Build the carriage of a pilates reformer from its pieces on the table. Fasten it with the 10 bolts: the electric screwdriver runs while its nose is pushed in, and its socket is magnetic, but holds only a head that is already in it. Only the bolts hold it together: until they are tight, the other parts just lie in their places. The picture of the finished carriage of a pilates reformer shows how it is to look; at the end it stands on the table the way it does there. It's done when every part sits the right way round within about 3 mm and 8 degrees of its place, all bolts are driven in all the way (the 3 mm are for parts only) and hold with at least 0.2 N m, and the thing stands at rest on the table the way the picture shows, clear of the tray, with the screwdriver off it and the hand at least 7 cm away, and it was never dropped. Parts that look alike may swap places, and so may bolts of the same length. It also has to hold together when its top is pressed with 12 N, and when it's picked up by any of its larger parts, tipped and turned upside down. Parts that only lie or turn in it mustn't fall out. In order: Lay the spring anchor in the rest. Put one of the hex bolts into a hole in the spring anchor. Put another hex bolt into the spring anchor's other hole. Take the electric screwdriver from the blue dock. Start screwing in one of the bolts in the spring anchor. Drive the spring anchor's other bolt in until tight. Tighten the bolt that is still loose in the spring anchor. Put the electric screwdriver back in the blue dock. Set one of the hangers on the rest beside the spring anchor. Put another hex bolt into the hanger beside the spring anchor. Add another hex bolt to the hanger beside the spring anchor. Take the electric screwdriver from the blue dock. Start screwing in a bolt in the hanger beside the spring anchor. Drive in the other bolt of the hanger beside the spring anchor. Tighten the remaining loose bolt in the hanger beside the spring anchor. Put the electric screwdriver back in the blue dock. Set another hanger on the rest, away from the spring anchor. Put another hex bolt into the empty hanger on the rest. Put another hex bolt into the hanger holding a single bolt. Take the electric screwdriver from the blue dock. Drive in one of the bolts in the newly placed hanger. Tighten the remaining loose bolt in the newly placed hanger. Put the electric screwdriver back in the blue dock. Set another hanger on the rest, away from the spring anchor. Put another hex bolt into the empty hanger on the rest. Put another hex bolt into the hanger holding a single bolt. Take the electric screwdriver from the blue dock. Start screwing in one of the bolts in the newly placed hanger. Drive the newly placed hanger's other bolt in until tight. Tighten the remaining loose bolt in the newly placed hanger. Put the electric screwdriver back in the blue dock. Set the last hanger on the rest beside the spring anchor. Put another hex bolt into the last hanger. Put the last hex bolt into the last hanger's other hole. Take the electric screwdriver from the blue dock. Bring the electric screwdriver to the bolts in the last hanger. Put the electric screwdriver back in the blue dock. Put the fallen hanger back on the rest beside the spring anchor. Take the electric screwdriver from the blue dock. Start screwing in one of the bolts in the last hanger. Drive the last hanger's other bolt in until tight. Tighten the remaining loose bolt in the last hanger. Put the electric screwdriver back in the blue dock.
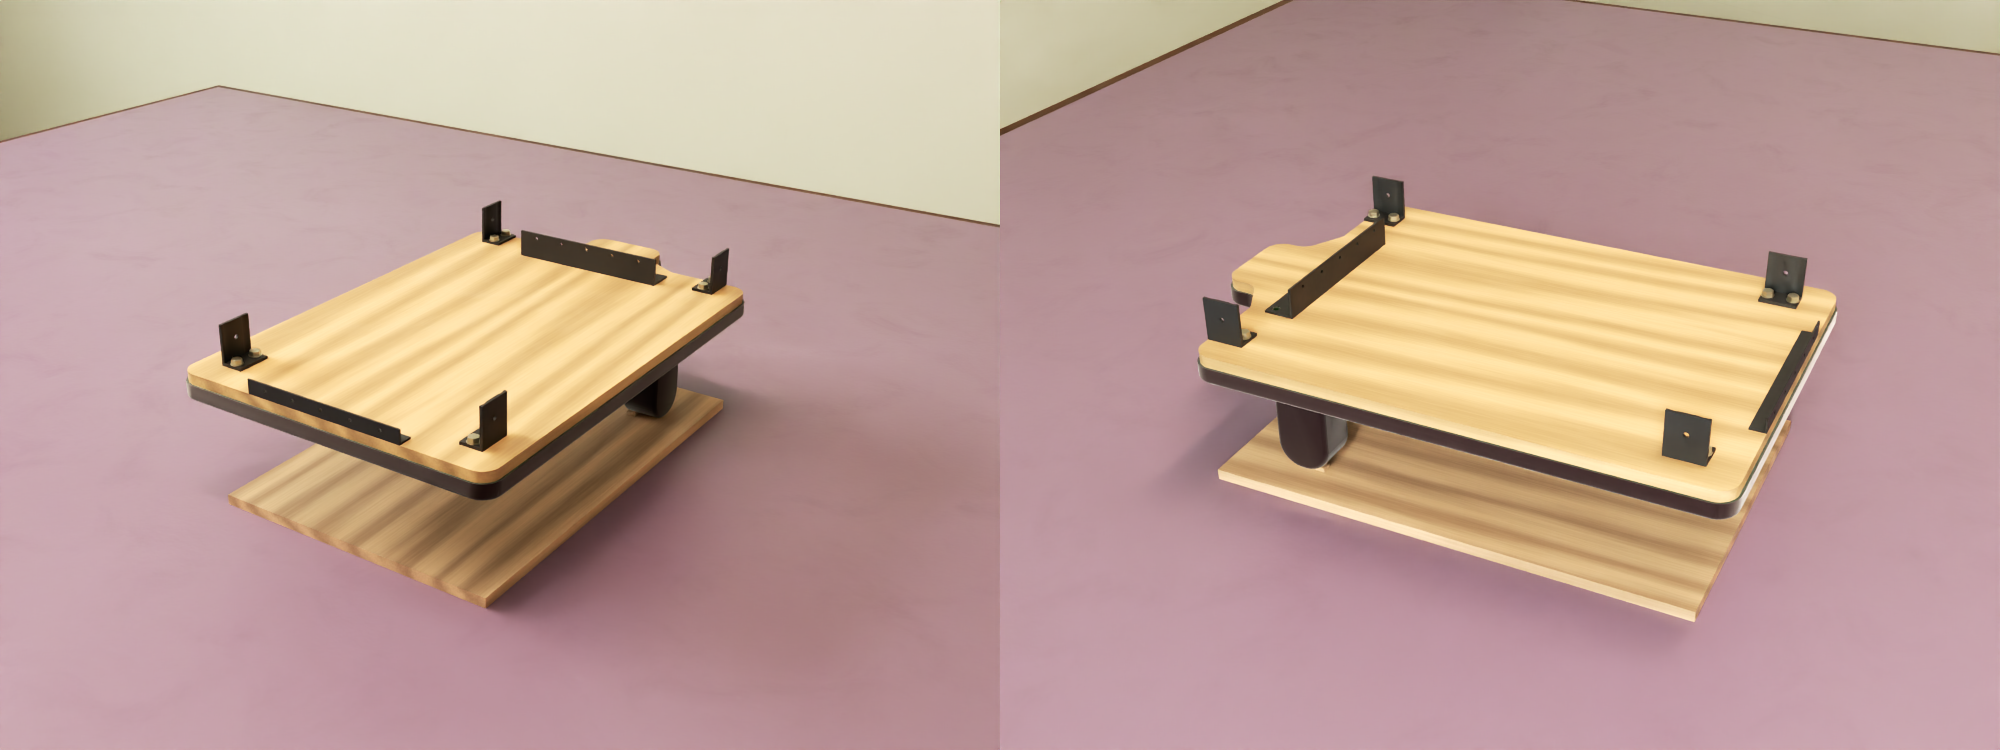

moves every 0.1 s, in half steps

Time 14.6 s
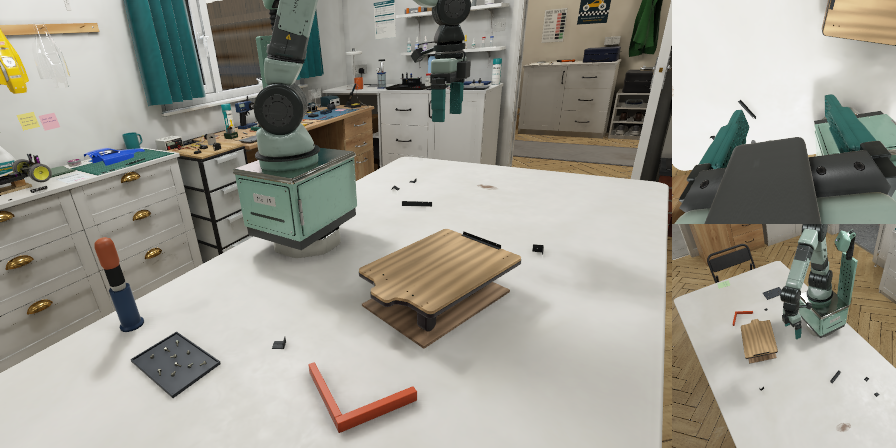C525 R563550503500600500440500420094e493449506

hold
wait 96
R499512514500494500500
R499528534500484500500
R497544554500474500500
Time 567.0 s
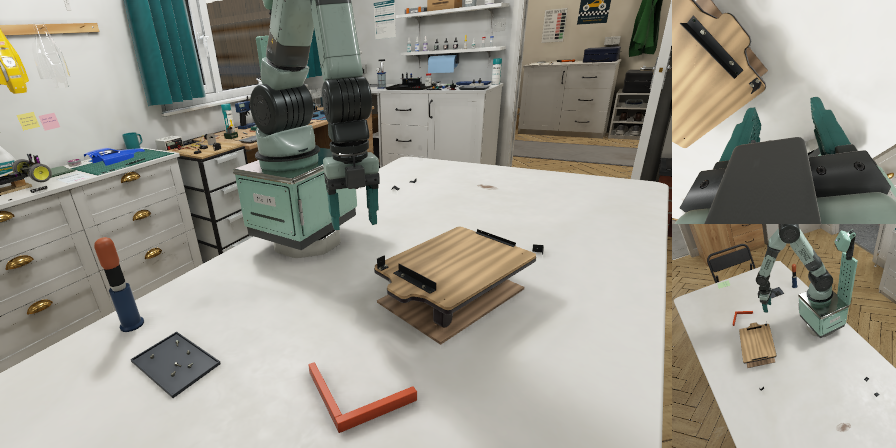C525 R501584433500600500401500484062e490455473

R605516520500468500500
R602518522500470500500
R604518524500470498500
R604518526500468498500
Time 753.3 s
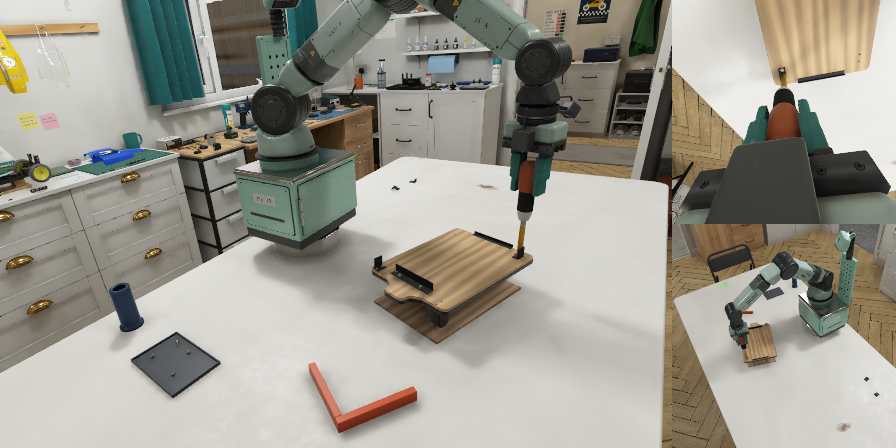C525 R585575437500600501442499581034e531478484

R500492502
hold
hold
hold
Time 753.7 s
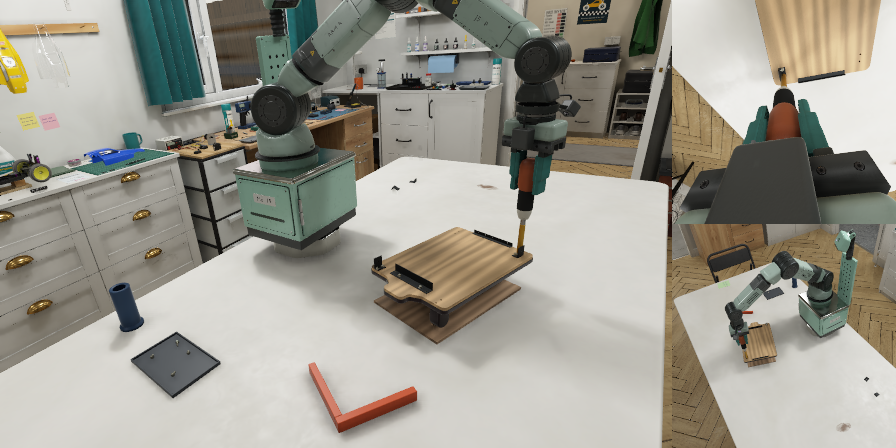C525 R585575438500600500442500581034e531477484

hold
hold
hold
hold
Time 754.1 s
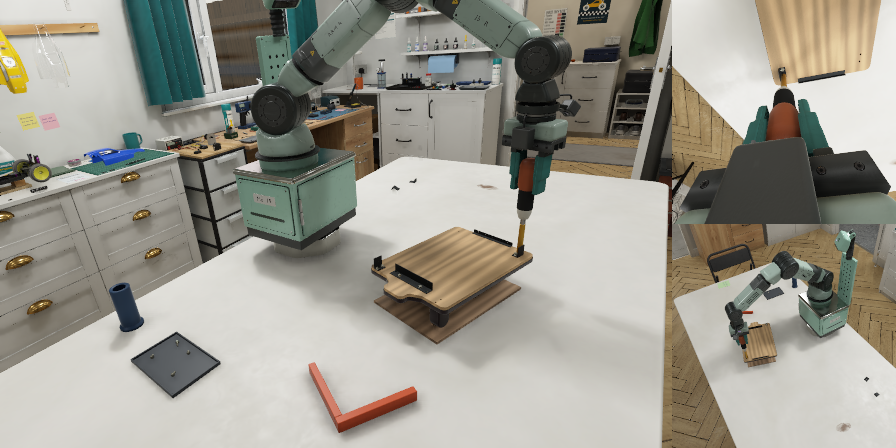C525 R585575438500600500442500581034e531477484

hold
hold
hold
hold
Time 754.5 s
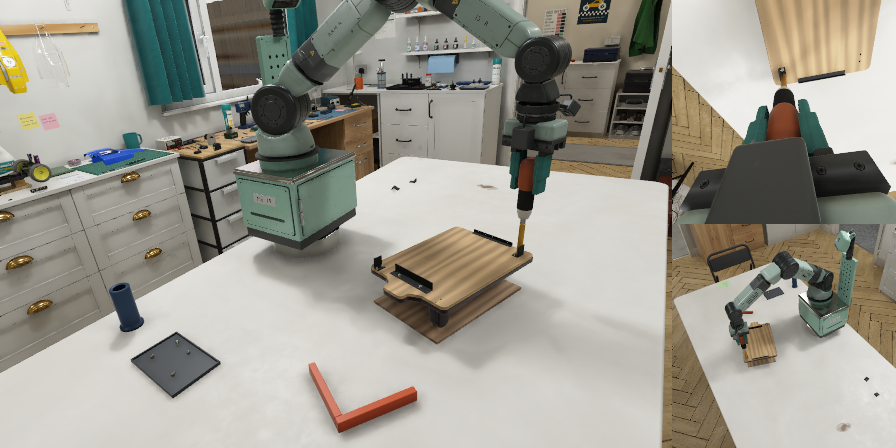C525 R585575438500600500442500581034e531477484

hold
hold
hold
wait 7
R500504500
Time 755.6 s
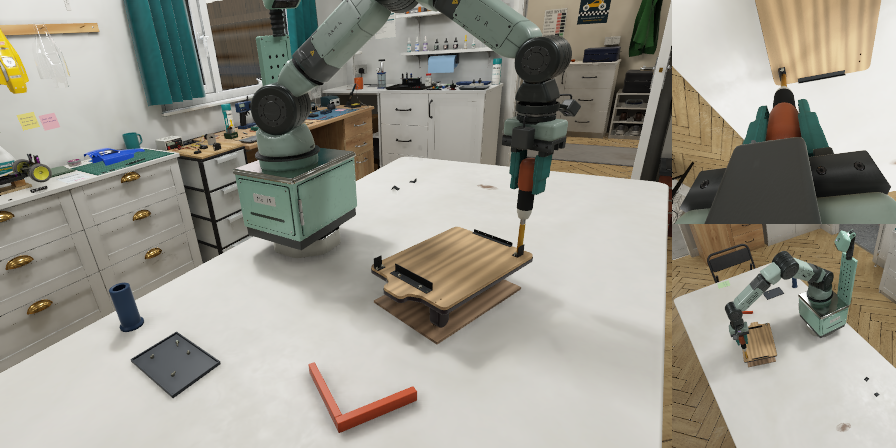C525 R585575438500600500442500581034e531477484

R498512500
R498516500
hold
hold
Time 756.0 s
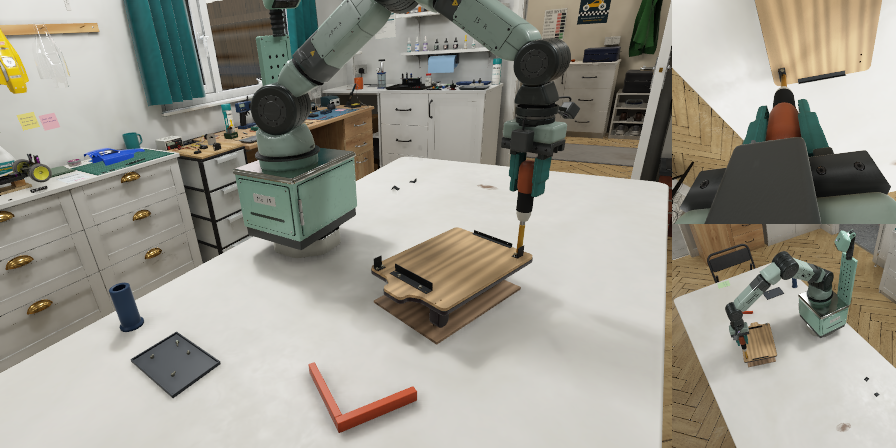C525 R585576438500600500442500581034e531477484

hold
hold
hold
R500502500
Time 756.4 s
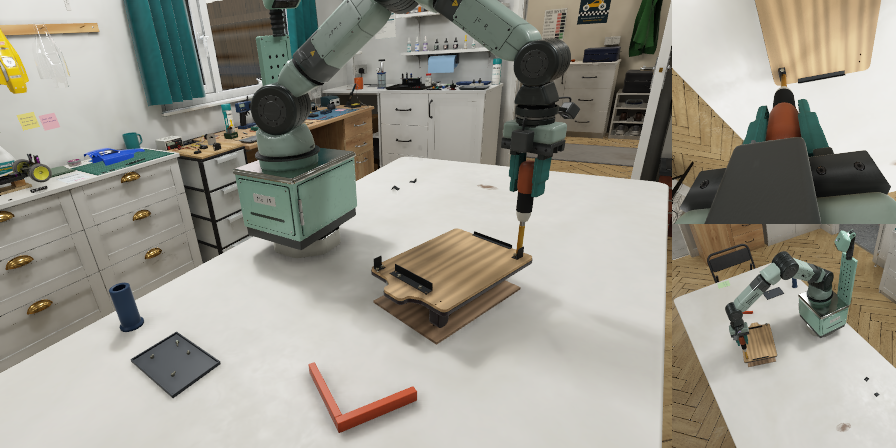C525 R585576438500600501442500581034e531478484

R500494500
R500492500
hold
hold
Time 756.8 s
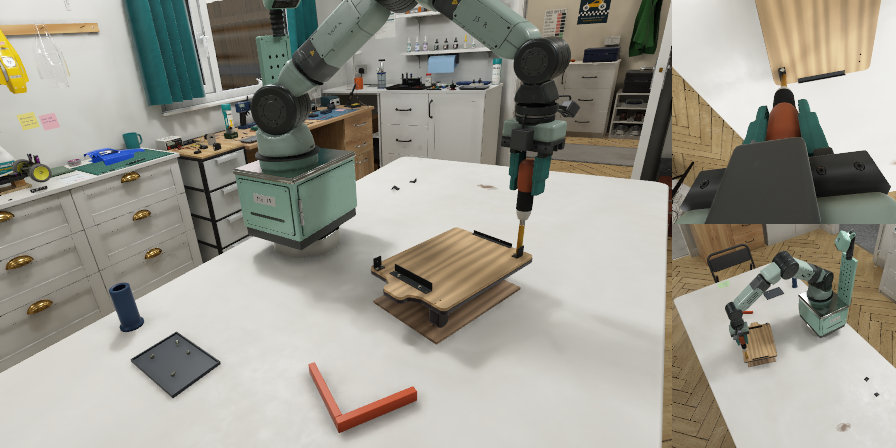C525 R585575438500600500442500581034e531477484

hold
hold
hold
hold
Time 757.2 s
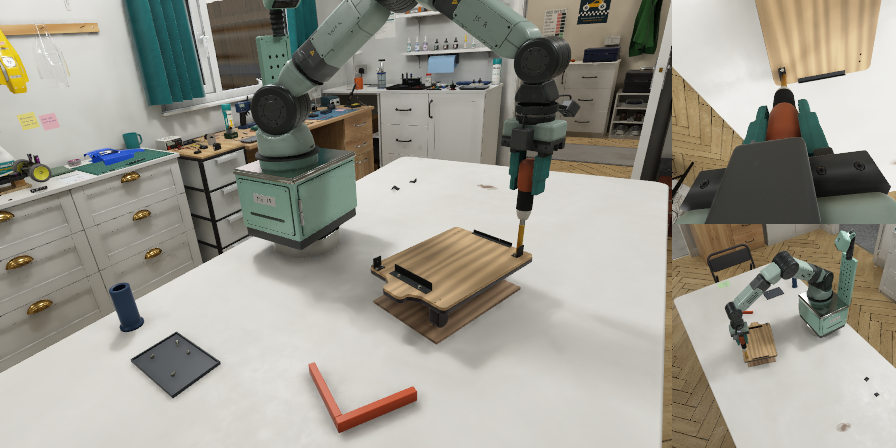C525 R585575438500600500442500581034e531477484

hold
hold
hold
hold
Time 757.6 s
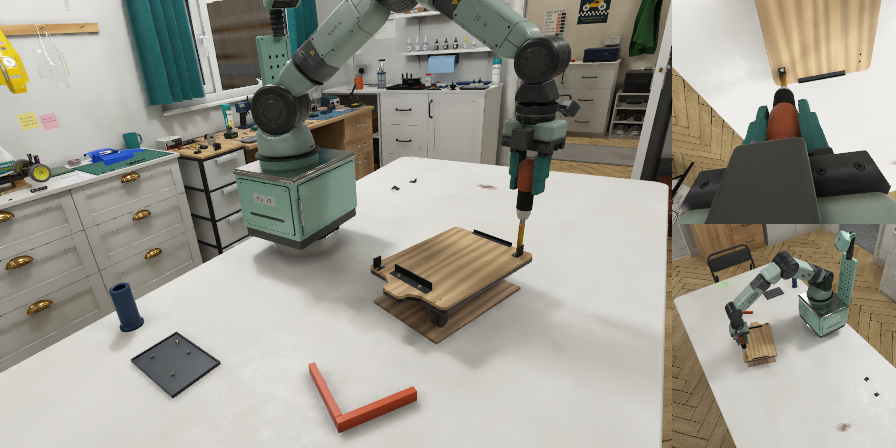C525 R585575438500600500442500581034e531477484

hold
hold
hold
hold
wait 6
